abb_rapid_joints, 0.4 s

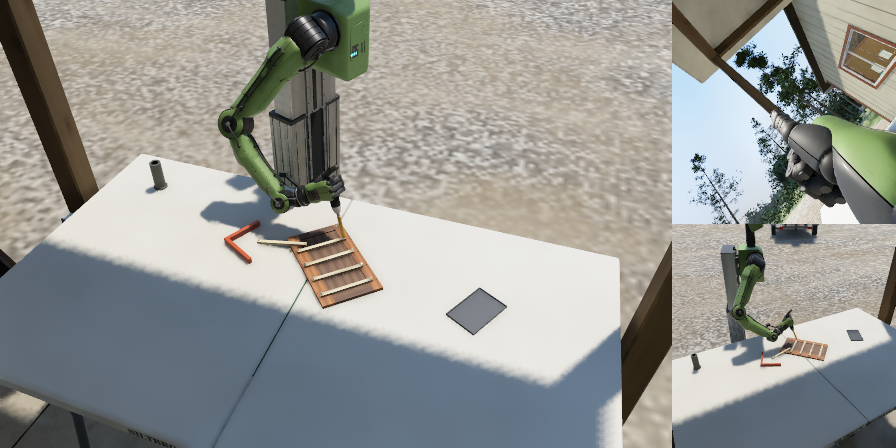R joints -35 33 88 69 105, 286 -238 200, 33 92 19, 82 -38 42, 0, tips 65 95 80, 23 34 63, 5 31 58, -11 30 58. Torso joints 761. Base. Camera 1180 -1316 1197, -50 57 -65, 76 65 -1
MoveAbsJ [-35.2,33.2,88.0,69.0,105.4], vmax, fine, tool0;
g_MoveTo 0.0;
Set_thumb [65.4,94.8,79.6];
Set_index [22.8,34.2,62.8];
Set_middle [5.1,30.7,58.0];
Set_ring [-11.2,30.2,58.1];
Set_torso [761.1];
Set_base [0.0,0.0,0.0];

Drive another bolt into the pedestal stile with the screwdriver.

MoveAbsJ [-35.4,32.9,87.5,71.5,103.7], vmax, fine, tool0;
Set_thumb [64.1,95.7,79.8];
Set_index [21.7,38.6,60.0];
Set_middle [5.3,36.1,55.6];
Set_ring [-11.3,32.7,53.3];
